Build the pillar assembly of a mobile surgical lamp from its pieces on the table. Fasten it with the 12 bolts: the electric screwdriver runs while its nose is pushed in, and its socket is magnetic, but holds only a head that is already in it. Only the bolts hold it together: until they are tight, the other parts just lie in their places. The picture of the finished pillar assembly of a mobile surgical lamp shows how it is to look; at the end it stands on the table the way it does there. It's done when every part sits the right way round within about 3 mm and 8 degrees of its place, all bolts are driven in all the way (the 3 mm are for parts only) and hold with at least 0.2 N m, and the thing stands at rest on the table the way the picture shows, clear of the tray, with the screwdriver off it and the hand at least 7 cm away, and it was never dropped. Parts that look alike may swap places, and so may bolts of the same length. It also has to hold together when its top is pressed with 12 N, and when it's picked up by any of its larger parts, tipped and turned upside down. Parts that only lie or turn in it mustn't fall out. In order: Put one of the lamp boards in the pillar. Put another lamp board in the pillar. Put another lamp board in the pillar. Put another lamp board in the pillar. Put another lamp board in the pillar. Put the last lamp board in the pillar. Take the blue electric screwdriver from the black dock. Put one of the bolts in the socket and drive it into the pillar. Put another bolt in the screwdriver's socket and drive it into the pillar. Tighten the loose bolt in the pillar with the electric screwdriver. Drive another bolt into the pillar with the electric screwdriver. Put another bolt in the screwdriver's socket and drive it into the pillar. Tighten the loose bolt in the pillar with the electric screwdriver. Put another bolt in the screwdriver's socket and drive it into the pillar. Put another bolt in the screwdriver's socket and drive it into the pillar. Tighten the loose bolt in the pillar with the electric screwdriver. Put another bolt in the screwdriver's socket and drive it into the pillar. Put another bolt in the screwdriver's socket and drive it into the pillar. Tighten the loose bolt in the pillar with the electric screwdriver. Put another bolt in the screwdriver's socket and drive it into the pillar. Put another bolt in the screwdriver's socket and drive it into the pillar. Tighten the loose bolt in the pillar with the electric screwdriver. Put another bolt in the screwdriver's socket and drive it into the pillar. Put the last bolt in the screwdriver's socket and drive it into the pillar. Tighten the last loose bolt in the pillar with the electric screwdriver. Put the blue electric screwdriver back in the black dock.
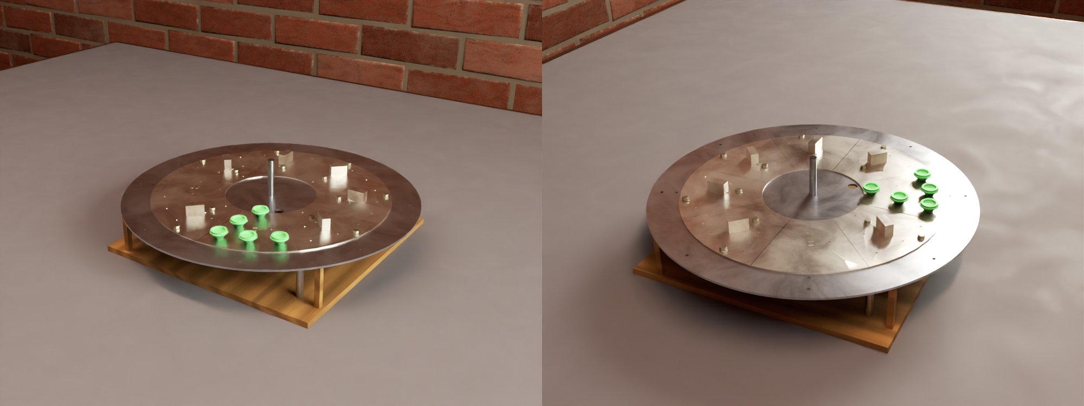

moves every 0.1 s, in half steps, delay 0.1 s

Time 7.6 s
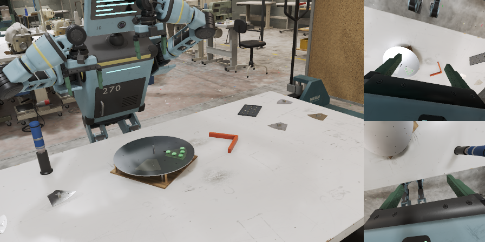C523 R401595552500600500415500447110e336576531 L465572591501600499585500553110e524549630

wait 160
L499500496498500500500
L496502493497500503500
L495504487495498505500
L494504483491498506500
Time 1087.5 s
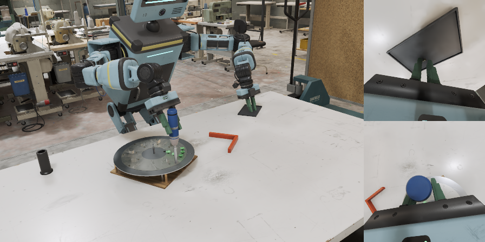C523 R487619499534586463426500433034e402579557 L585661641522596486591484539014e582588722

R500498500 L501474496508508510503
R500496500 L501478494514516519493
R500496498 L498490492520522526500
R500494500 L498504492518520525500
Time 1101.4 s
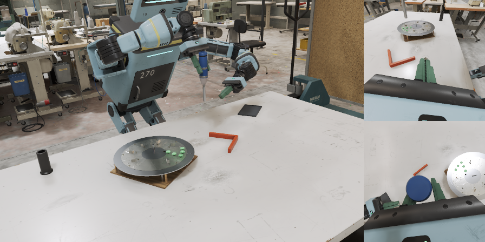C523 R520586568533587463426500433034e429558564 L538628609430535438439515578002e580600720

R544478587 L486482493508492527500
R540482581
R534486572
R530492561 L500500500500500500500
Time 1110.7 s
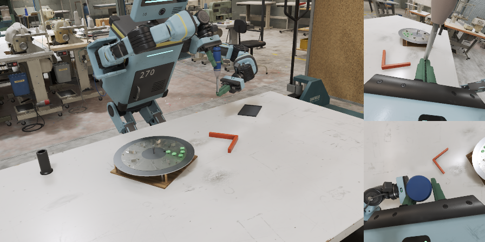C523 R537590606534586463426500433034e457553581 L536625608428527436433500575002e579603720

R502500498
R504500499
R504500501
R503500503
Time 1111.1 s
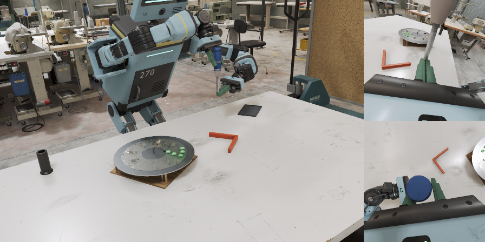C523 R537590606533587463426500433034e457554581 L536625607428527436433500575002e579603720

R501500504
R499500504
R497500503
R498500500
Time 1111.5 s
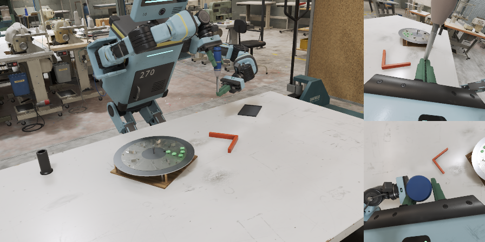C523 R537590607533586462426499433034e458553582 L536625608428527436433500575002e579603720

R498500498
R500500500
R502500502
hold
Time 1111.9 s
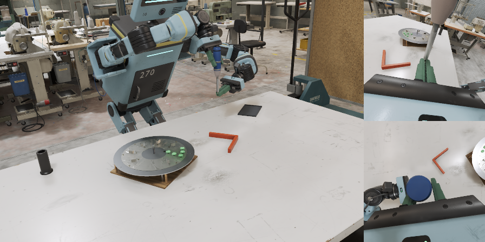C523 R537590606533587463426500433034e457553581 L536625608428527436433500575002e579603720

hold
R500500500
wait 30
R500502500
R500506500 L498500500
R500508500
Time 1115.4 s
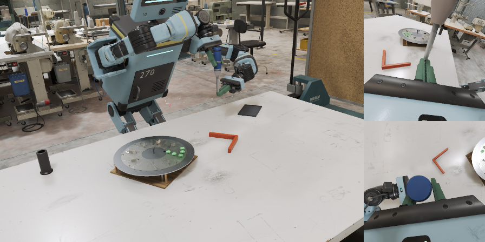C523 R537590607533587463426500433034e457553581 L536625608428527436433500575002e579603720

R500510500 L498498500498500502500
R500510500 L498496500497500503500
L498494498493500508500
L498494498488500513500
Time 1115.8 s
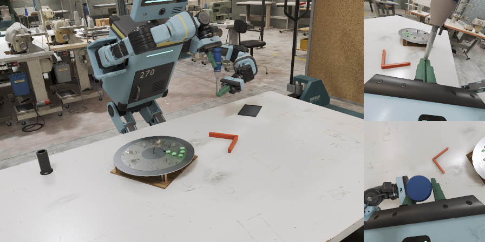C523 R537591607533587463426500433034e457554581 L535625608428525435433500575002e579603720

L498496498485500516500
L498496498482500518500e489540505
L498496498482500518500
L498496498485500518500
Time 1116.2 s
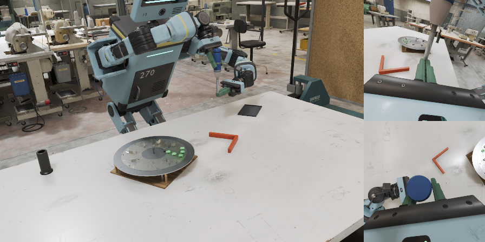C523 R537592607533587463426500433034e457554581 L535625607426510434433501575002e577610721

L498496498490500512500
R500502500 L498498498493500508500
R500500500 L498496500
R500496500 L498496500
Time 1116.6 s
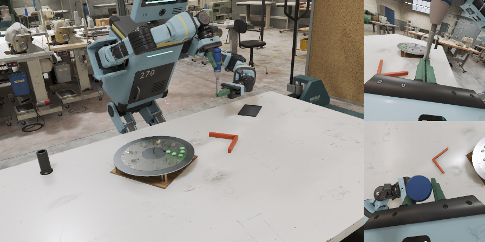C523 R537591606533587462426499433034e457554581 L535625607426500433433500574002e574616721

R500494502
R502494502
hold
hold
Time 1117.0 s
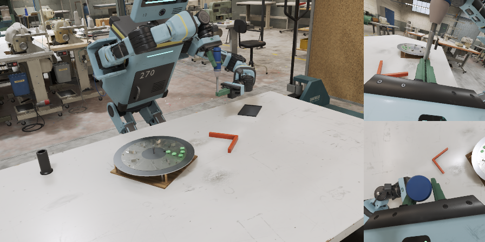C523 R537590607533587462426499433034e458554581 L535624607425500433433500575002e574616721

hold
hold
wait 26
L498502500500500498514
L498502500500500498509
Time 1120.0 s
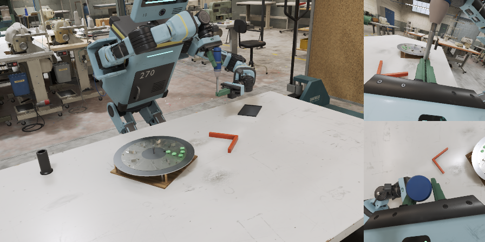C523 R537591607533587463426499433034e458554581 L535624607425500433433500575002e574616721

R498498500
hold
hold
hold
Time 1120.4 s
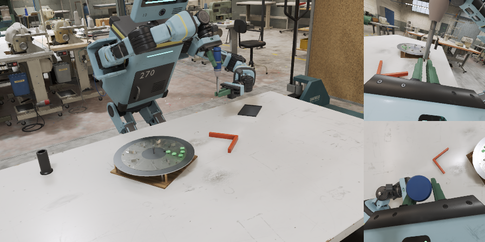C523 R537590607534587463426500433034e457554581 L535625607425500433433501575011e574616721

hold
hold
hold
hold
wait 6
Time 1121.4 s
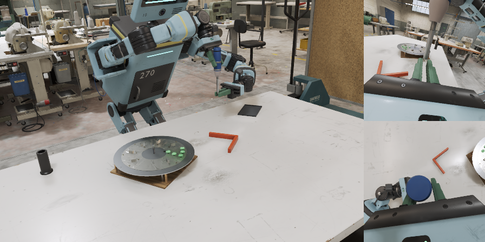C523 R537590607533587463426500433034e457554581 L535625607425500433433501575011e574616721

hold
hold
hold
hold
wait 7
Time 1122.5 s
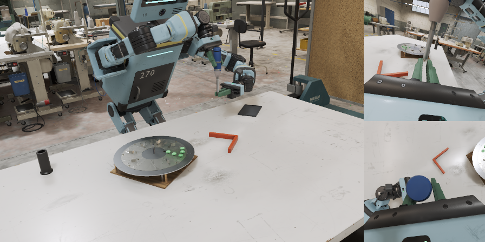C523 R537590607533587463426500433034e457554581 L535625607425500433433501575011e574616721

hold
hold
hold
hold
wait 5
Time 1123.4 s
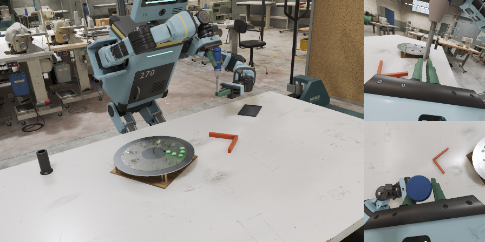C523 R537590607533587463426500433034e457554581 L535625607425500433433501575011e574616721

hold
hold
hold
hold
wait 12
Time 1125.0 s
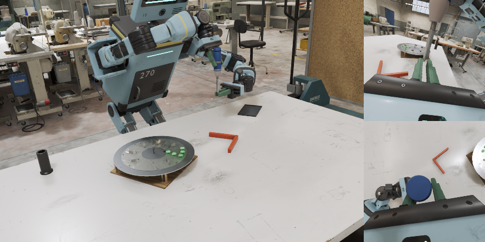C523 R537590607533587463426500433034e457554581 L535625607425500433433501575011e574616721

hold
hold
hold
hold
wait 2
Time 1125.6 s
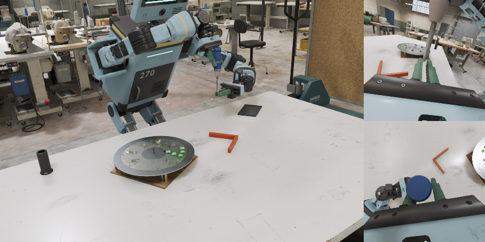C523 R537590607533587463426500433034e457554581 L535625607425500433433501575011e574616721

hold
hold
hold
hold
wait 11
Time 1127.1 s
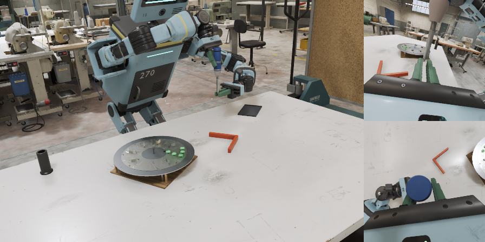C523 R537590607533587463426500433034e457554581 L535625607425500433433501575011e574616721

hold
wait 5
R500492500 L505500505
R500484500 L513502512
R494482491 L524500525503500497500
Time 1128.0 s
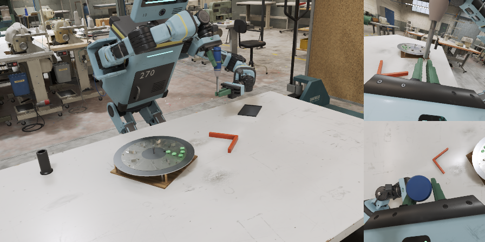C523 R537589606533587463426500433034e457554581 L535625608426500433433501574011e574616721

R485486479 L534496542507500494503
R471496453 L534486560515500484500
R458506431 L527478576525500472500
R451510417 L521472586533500462503
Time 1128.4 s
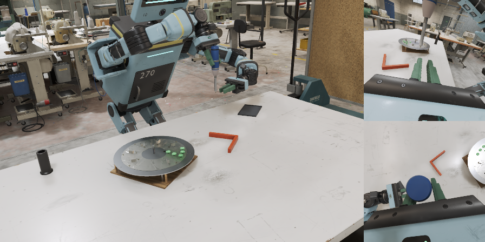C523 R533588599534587463426500433034e453553578 L542623619426512434433500574014e577610730

R450512413 L515470589538500459505
R448514411 L516466593540502456500
R448514413 L519466594540502456503
R448512411e423516466 L521464594540500456500
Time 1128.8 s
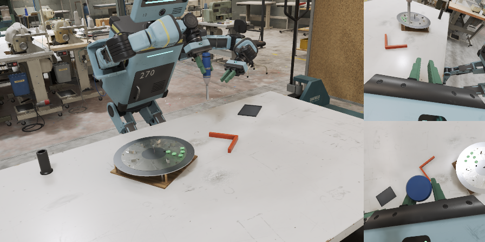C523 R522591580534587463426500433034e438558567 L546616638436551442433501574022e579590745

R446512412 L521464594540500456503
R446510412 L523462595540502456500
R446510412 L525462595542502458500
R446508412 L524460593540500458500
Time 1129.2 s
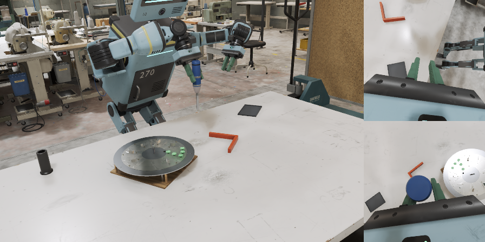C523 R510594561534587463426500433034e421562560 L551608659459583461433501574025e576579755

R443508410 L522460591538500459504
R443510410 L521462586535502462500
R445512410 L519466576532502466500
R445512410 L515472560527502474500e498478498
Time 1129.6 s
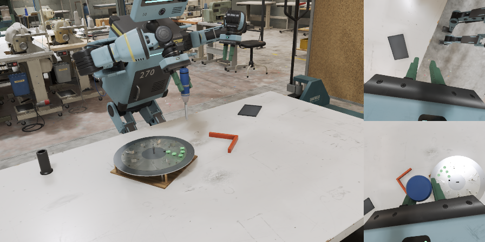C523 R498597541534587463426500433034e406567558 L556600678486598485433502574029e575574757

R446512412e449510501 L510478547522502479500
R444512412 L507484531515500486500e501488496
R449510415 L506490517508500492504
R452526420 L502500510
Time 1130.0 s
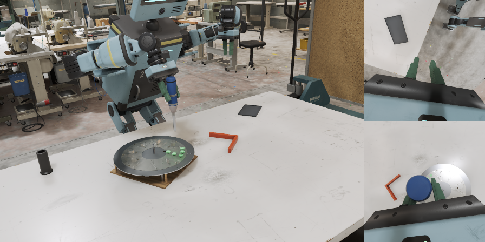C523 R486600521534587463426500433034e395570558 L558596687499600498433501574029e574569758

R459516425 L501496504
R468530448e482508502 L500500502502500500497
R479540470
R491542486 L500500500
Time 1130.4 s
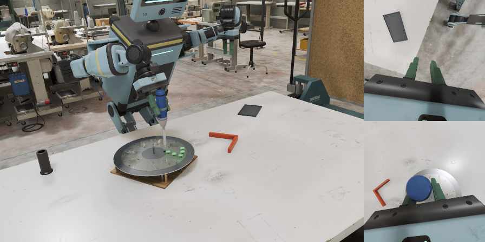C523 R478606507534587463426500433034e391574558 L559595687501600500433501574030e574570757

R497542497
R500532502
R500518502
R498508502
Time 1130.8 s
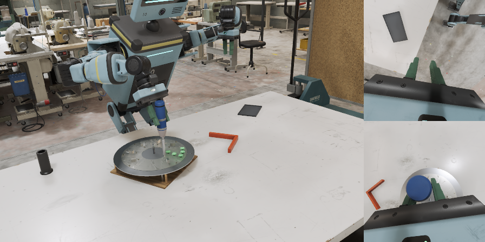C523 R477614506534587463426500433034e389577558 L559595687501600500433500574030e575570757

hold
hold
hold
hold
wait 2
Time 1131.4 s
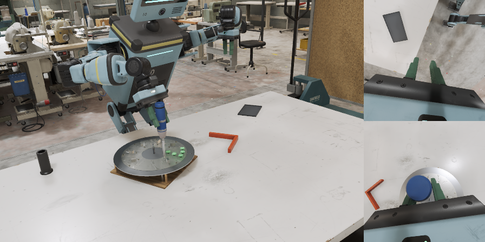C523 R477615506533587463426500433034e389578558 L559595687501600500433500574030e575570757

hold
hold
R500498500
hold
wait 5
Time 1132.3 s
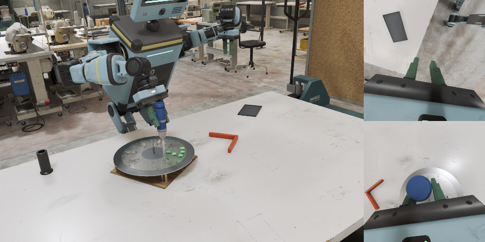C523 R477615506533587463426500433034e389578558 L559595687501600500433500574030e575570757

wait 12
R500500502
R500506502
R500508502
R502508500
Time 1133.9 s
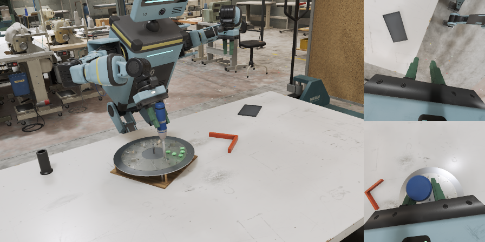C523 R477616506533587463426500433034e389578558 L559595687501600500433500574030e575570757

R502506500
R500506502
hold
hold
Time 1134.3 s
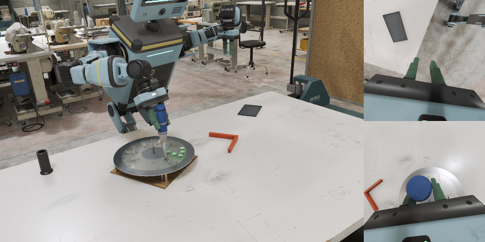C523 R477618506534586462426500433034e389578558 L559595687501600500433501574030e575570757

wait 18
R500500500
R500496500
R500496498
R498496498
hold
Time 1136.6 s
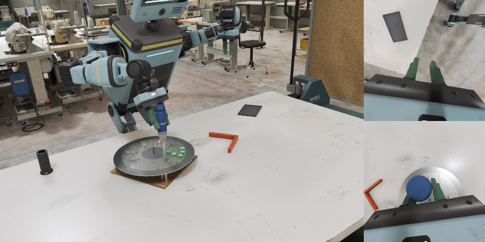C523 R477618506533587463426500433034e389578558 L559595687501600500433500574030e575570757

R500496498
hold
R502498500
R504498501
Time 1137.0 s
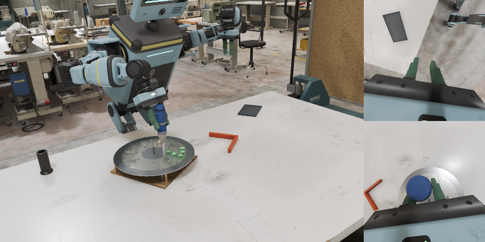C523 R477618506533587463426500433034e389578558 L559595687501600500433501574030e575570757

hold
R503498503
R499498506
hold
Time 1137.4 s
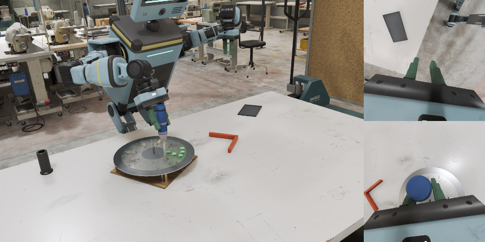C523 R478618506533587463426500433034e389578558 L559595687501600500433500574030e575570757

R497498503
hold
R496498501
R496498499
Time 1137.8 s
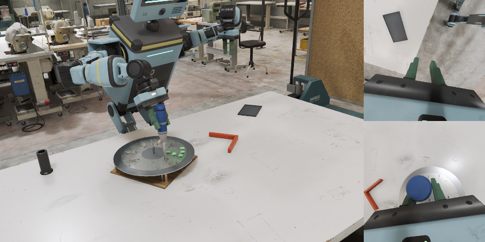C523 R477618507533587463426500433034e389579558 L559595687501600500433500574030e575570757

R497498497
R499498496
R502500498
hold
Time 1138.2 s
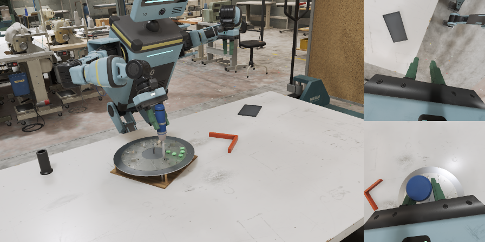C523 R477618506533587463426500433034e388579558 L559595687501600500433500574030e575570757

R502500500
R504500499
R504500501
R503500503
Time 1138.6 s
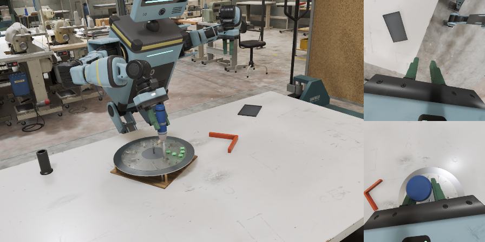C523 R477618506533587463426500433034e389579558 L559595687501600500433501574030e575570757

R501500504
R497500503
R497500503
R496500501
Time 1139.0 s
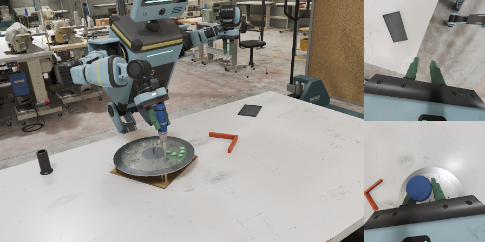C523 R477618506534586462426500433034e389579558 L559595687501600500433500574030e575570757

hold
R498500498
R498500498
R500500498
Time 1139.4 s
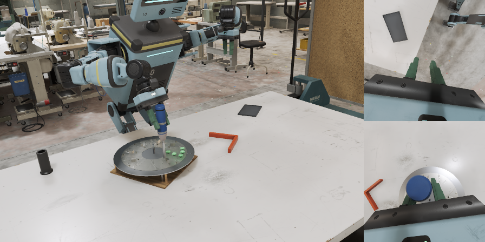C523 R477618506534586463426500433034e388579558 L559595687501600500433501574030e575570757

R502500500
hold
R502500500
hold
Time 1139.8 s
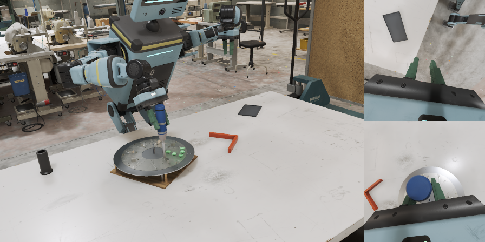C523 R477618506533587463426500433034e389579558 L559595687501600500433501574030e575570757

hold
hold
hold
hold
hold
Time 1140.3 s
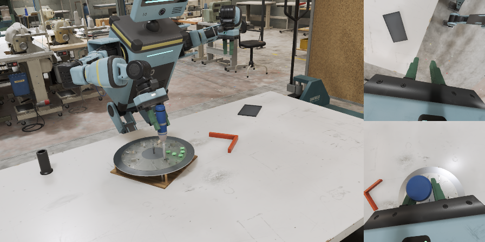C523 R477618506533587463426500433034e389579558 L559595687501600500433500574030e575570757

hold
hold
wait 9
R500500502
R500502502
